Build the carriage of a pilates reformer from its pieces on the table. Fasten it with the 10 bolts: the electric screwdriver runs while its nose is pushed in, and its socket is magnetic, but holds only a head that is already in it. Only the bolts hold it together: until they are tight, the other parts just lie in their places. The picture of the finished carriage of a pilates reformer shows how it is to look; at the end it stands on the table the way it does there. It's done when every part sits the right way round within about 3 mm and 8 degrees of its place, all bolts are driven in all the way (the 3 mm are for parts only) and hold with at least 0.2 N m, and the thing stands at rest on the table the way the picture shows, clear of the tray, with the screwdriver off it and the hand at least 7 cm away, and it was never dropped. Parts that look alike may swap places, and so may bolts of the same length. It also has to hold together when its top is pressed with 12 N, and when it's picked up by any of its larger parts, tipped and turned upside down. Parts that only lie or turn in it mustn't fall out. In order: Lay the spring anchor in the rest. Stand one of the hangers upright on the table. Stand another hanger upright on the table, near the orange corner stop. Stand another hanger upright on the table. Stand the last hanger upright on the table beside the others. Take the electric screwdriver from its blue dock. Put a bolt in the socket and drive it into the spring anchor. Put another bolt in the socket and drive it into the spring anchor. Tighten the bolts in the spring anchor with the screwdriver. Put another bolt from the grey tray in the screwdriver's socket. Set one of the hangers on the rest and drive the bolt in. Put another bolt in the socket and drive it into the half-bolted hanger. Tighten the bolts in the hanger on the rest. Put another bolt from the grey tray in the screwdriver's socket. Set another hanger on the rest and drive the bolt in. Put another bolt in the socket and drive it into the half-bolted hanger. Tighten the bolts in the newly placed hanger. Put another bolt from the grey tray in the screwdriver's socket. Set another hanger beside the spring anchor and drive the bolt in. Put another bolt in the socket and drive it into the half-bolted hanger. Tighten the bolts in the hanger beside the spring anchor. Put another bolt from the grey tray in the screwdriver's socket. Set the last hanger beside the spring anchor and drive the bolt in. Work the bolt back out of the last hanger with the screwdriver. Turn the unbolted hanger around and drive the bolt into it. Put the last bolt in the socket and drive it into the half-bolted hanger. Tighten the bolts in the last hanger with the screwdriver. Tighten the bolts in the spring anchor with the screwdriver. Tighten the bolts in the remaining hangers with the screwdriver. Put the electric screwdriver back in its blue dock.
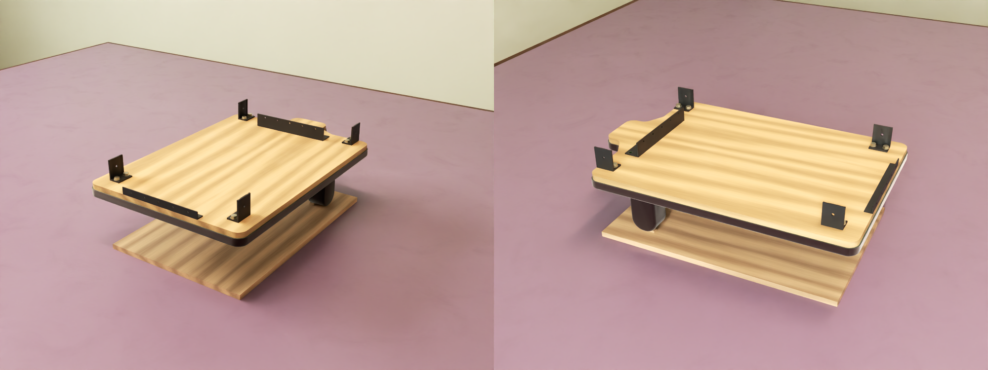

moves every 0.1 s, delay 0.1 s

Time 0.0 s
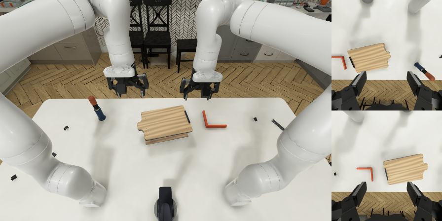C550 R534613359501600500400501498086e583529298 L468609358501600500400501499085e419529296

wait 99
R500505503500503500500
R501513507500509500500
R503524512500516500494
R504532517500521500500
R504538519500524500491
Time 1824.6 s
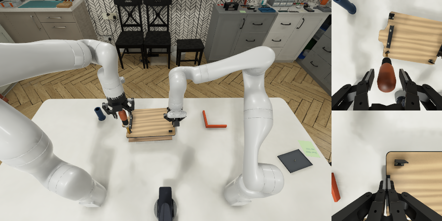C550 R514679374501600501400501493001e591584379 L450643359500600500597500523056e421529294

hold
hold
hold
hold
hold
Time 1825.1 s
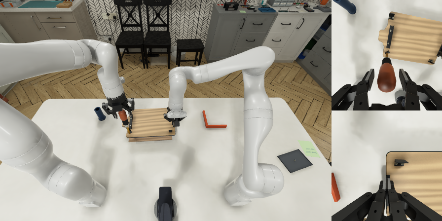C550 R514679374501600501400501493001e591584379 L450643359500600500597500523056e421529294

hold
hold
hold
hold
hold
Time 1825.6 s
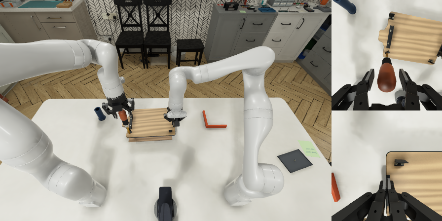C550 R514679374501600501400501493001e591584379 L450643359500600500597500523056e421529294

hold
hold
hold
hold
hold
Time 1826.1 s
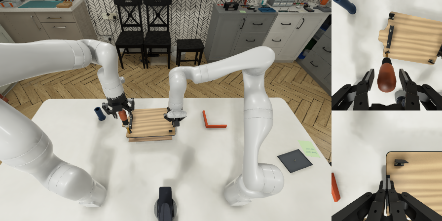C550 R514679374501600501400501493001e591584379 L450643359500600500597500523056e421529294

hold
hold
hold
hold
hold
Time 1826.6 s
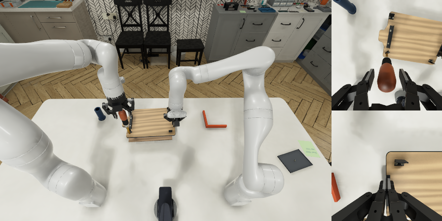C550 R514679374501600501400501493001e591584379 L450643359500600500597500523056e421529294

hold
hold
hold
hold
L500501500
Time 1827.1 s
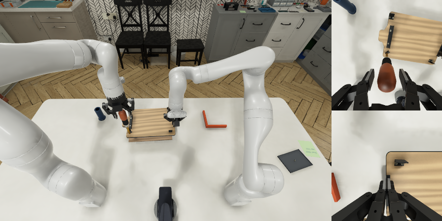C550 R514679374501600501400501493001e591584379 L450643359500600500597500523056e421529294

L500501500500500500460
L500501500500500500460
L500500500500500500460
hold
L500500500500500500462
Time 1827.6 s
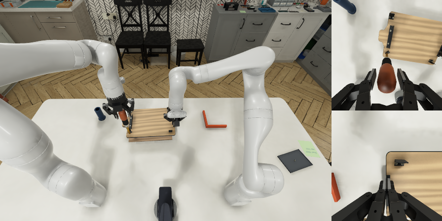C550 R514679374501600501400501493001e591584379 L450643359500600500597500523037e421529295

hold
hold
hold
hold
hold
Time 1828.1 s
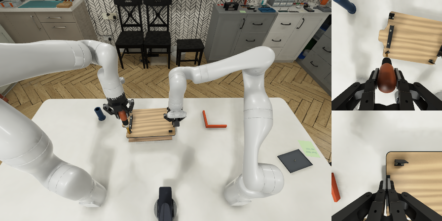C550 R514680374501600501400501493001e591584379 L450643359500600500597500523034e421529295

hold
hold
hold
hold
hold
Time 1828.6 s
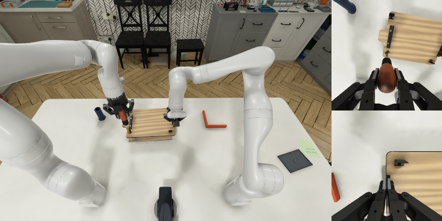C550 R514679374501600501400501493001e591584379 L450643359500600500597500523034e421529295

hold
hold
hold
hold
hold
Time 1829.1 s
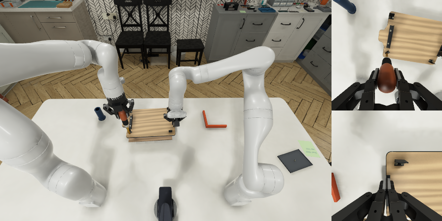C550 R514680374501600501400501493001e591584379 L450643359500600500597500523034e421529295

hold
hold
hold
hold
hold
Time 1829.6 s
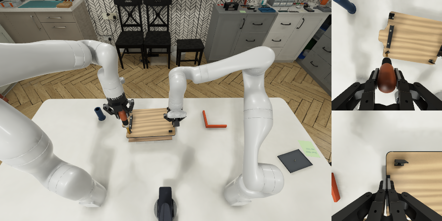C550 R514680374501600501400501493001e591584379 L450643359500600500597500523034e421529295

hold
hold
hold
hold
hold
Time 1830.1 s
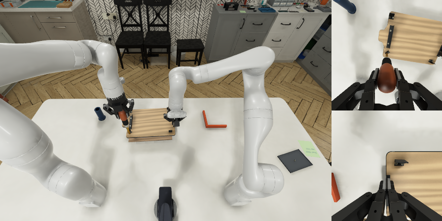C550 R514680374501600501400501493001e591584379 L450643359500600500597500523034e421529295

hold
hold
hold
hold
hold
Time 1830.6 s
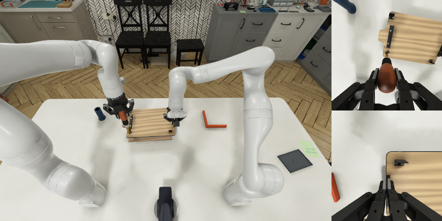C550 R514680374501600501400501493001e591584379 L450643359500600500597500523034e421529295

hold
hold
hold
hold
hold
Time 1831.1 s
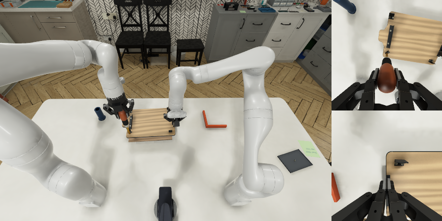C550 R514680374501600501400501493001e591584379 L450643359500600500597500523034e421529295

hold
hold
hold
hold
hold
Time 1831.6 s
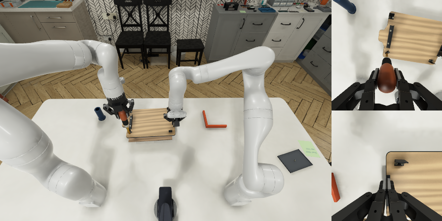C550 R514680374501600501400501493001e591584379 L450643359500600500597500523034e421529295

hold
hold
hold
hold
hold
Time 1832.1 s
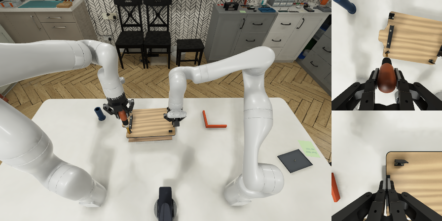C550 R514679374501600501400501493001e591584379 L450643359500600500597500523034e421529295

hold
hold
hold
hold
hold
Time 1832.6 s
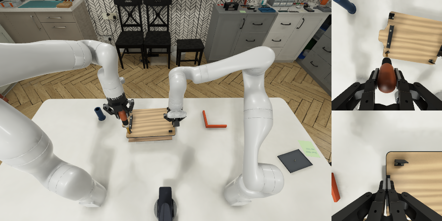C550 R514680374501600501400501493001e591584379 L450643359500600500597500523034e421529295

hold
hold
hold
hold
hold
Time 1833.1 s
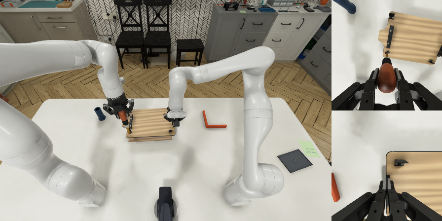C550 R514680374501600501400501493001e591584379 L450643359500600500597500523034e421529295

hold
hold
hold
hold
hold
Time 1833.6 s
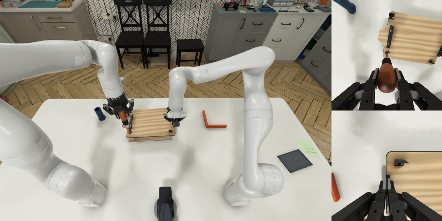C550 R514680374501600501400501493001e591584379 L450643359500600500597500523034e421529295

hold
hold
hold
hold
hold
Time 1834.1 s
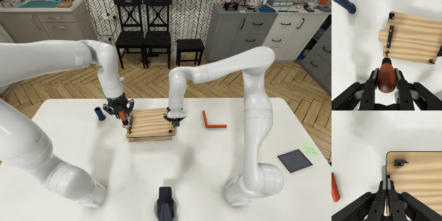C550 R514680374501600501400501493001e591584379 L450643359500600500597500523034e421529295

hold
hold
hold
hold
hold
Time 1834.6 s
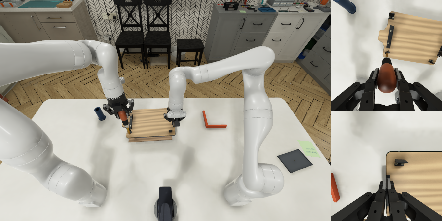C550 R514680374501600501400501493001e591584379 L450643359500600500597500523034e421529295

hold
hold
hold
hold
hold
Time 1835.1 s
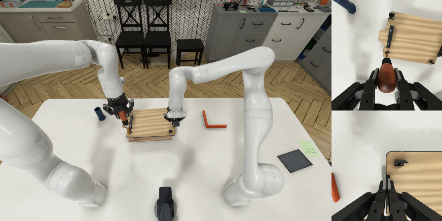C550 R514680374501600501400501493001e591584379 L450643359500600500597500523034e421529295

hold
hold
hold
hold
hold
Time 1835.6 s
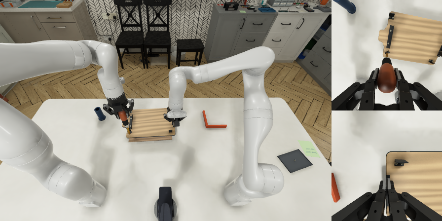C550 R514680374501600500400501493001e591584379 L450643359500600500597500523034e421529295

hold
hold
hold
hold
hold
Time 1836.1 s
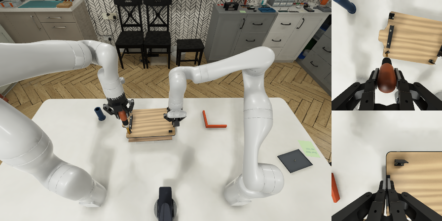C550 R514680374501600500400501493001e591584379 L450643359500600500597500523034e421529295

hold
hold
hold
hold
hold
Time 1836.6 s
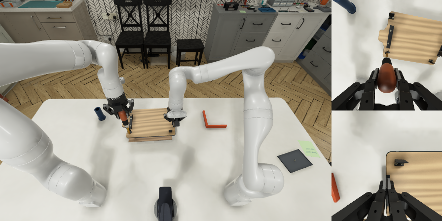C550 R514680374501600501400501493001e591584379 L450643359500600500597500523034e421529295

hold
hold
L500498500
R500499500 L499498500
R500500501 L499497500
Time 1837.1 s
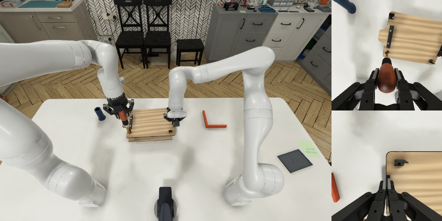C550 R514680374501600500400501493001e591584379 L450643359500600500597500523034e421529295

R501500501
R502500501 L499496500
L498496500
hold
hold
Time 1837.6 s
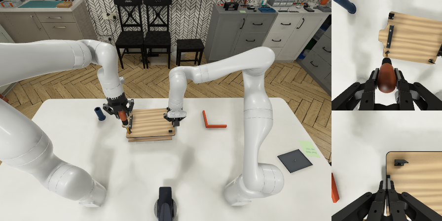C550 R514679374500600500400500493001e591584379 L450643359500600500597500523034e421529295

hold
hold
hold
hold
hold
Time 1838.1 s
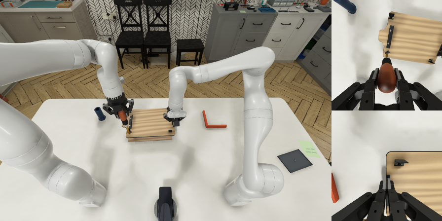C550 R514679374500600500400500493001e591584379 L450643359500600500597500523034e421529295

hold
hold
hold
hold
hold
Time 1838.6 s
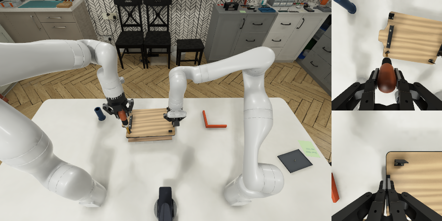C550 R514679374500600500400500493001e591584379 L450643359500600500597500523034e421529295

hold
hold
hold
hold
hold
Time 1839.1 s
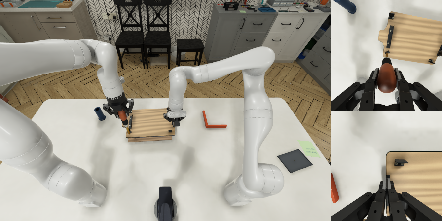C550 R514679374500600500400500493001e591584379 L450643359500600500597500523034e421529295

hold
hold
hold
hold
hold
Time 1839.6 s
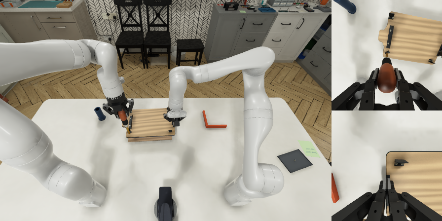C550 R514679374500600500400500493001e591584379 L450643359500600500597500523034e421529295

hold
hold
hold
hold
hold
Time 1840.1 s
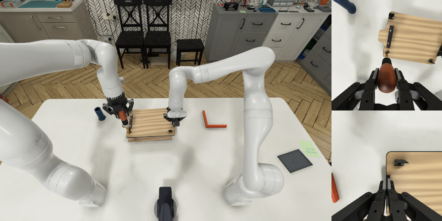C550 R514680374500600500400500493001e591584379 L450643359500600500597500523034e421529294

hold
hold
hold
hold
hold
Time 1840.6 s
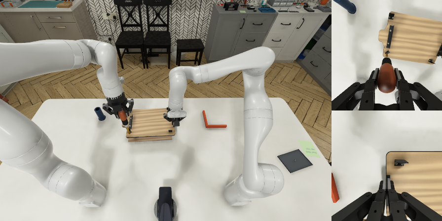C550 R514680374500600500400500493001e591584379 L450643359500600500597500523034e421529294

hold
hold
hold
hold
hold
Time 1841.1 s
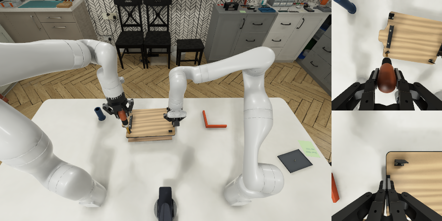C550 R514680374500600500400500493001e591584379 L450643359500600500597500523034e421529294

hold
hold
hold
hold
R503501501
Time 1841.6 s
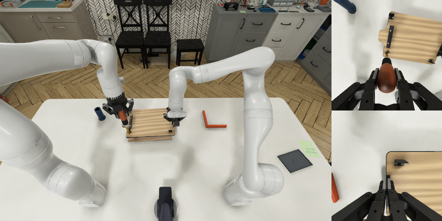C550 R514680374500600500400500493001e591584379 L450643359500600500597500523034e421529294

L498497500
hold
R503501501
L497496499
R504501501 L497496499
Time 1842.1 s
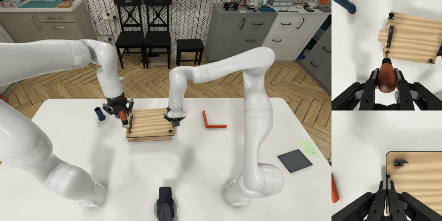C550 R514680374500600500400500493001e591584379 L449643359500600500597500523034e421529294

hold
hold
hold
hold
hold
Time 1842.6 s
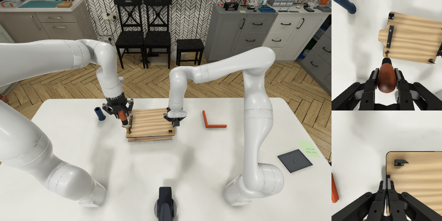C550 R514679374500600500400500493001e592584379 L449643359500600500597500523034e420529294

hold
hold
hold
hold
hold
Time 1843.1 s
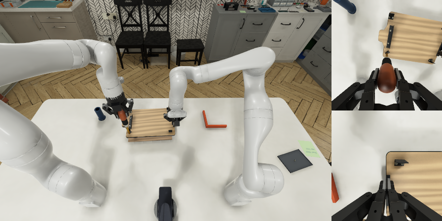C550 R514680374500600500400500493001e592584379 L449643359500600500597500523034e420529294

hold
hold
hold
hold
hold
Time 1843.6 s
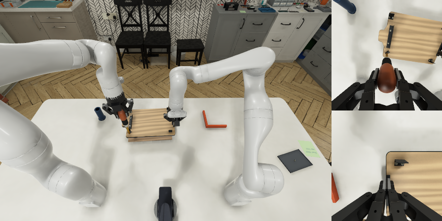C550 R514680374500600500400500493001e592584379 L449643359500600500597499523034e420529294

hold
hold
hold
hold
hold
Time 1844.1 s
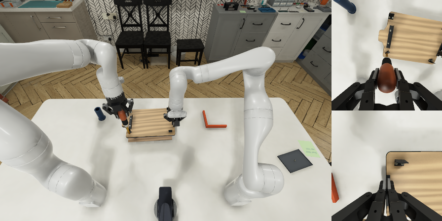C550 R514680374500600500400500493001e592584379 L449643359500600500597500523034e420529294

hold
hold
hold
hold
hold
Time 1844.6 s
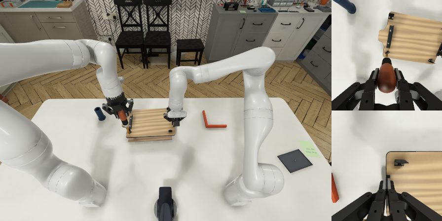C550 R514680374500600500400500493001e592584379 L449643359501600500597499523034e420529294

hold
hold
hold
hold
hold
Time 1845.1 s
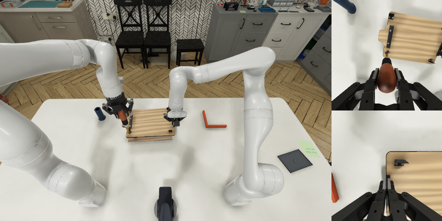C550 R514680374500600500400500493001e592584379 L449643359500600500597500523034e420529294

hold
hold
hold
hold
hold
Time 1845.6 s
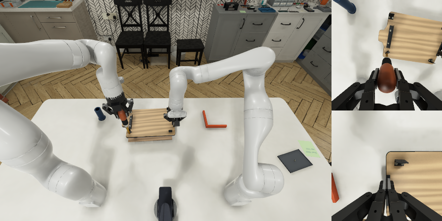C550 R514680374500600500400500493001e592584379 L449643359501600500597499523034e420529294

hold
hold
hold
hold
hold
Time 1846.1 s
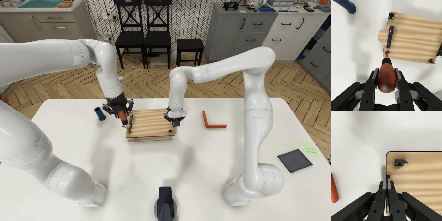C550 R514680374500600500400500493001e592584379 L449643359501600500597499523034e420529294

hold
hold
hold
hold
hold
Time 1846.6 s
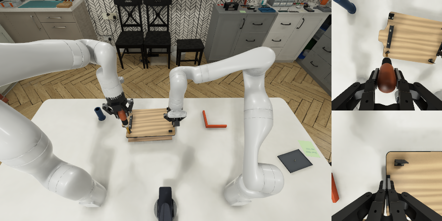C550 R514680374500600500400500493001e592584379 L449643359501600500597499523034e420529294

hold
hold
hold
hold
hold
